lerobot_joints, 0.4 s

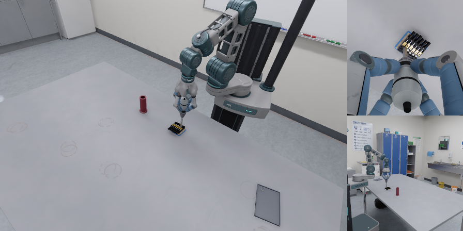R joints 41 -9 -14 144 0 50 80, 368 -220 169, 0 0 -100, -36 -93 0, 26, tips 0 -23 155, 24 0 155, 0 22 154, -23 0 154. Torso joints 573. Base. Camera 1090 -16 785, -70 -24 -67, -39 92 7
{"j1.pos": 41.0, "j2.pos": -9.5, "j3.pos": -14.0, "j4.pos": 144.3, "j5.pos": 0.1, "j6.pos": 49.7, "j7.pos": 79.8, "grip.pos": 16, "thumb_x.pos": 0.0, "thumb_y.pos": -23.1, "thumb_z.pos": 154.5, "index_x.pos": 23.7, "index_y.pos": 0.0, "index_z.pos": 154.5, "middle_x.pos": 0.0, "middle_y.pos": 22.3, "middle_z.pos": 154.1, "ring_x.pos": -23.3, "ring_y.pos": 0.0, "ring_z.pos": 154.3, "t1.pos": 573.1, "forward.pos": 0.0, "left.pos": 0.0, "turn_left.pos": 0.0}

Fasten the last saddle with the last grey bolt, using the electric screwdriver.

{"j1.pos": 41.0, "j2.pos": -9.5, "j3.pos": -14.5, "j4.pos": 144.0, "j5.pos": 0.2, "j6.pos": 50.6, "j7.pos": 79.8, "grip.pos": 7, "thumb_x.pos": 0.0, "thumb_y.pos": -4.3, "thumb_z.pos": 144.7, "index_x.pos": -11.3, "index_y.pos": -4.0, "index_z.pos": 130.6, "middle_x.pos": 3.0, "middle_y.pos": -6.8, "middle_z.pos": 136.1, "ring_x.pos": 10.6, "ring_y.pos": -4.0, "ring_z.pos": 131.4, "t1.pos": 572.9, "forward.pos": 0.0, "left.pos": 0.0, "turn_left.pos": 0.0}
